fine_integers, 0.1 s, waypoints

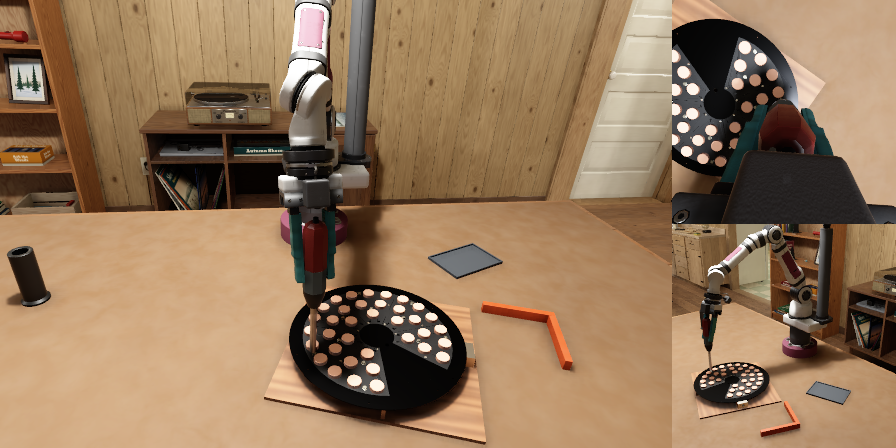R 451 -53 184, 27 4 -96, 15 -99 0, 32. Camera 951 -117 520, -88 16 -46, 16 99 4
45050,-5325,18444,-30852,-2263,-4243,3196

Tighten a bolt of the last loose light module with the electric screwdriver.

44939,-5384,18346,-30877,-2302,-4183,1981
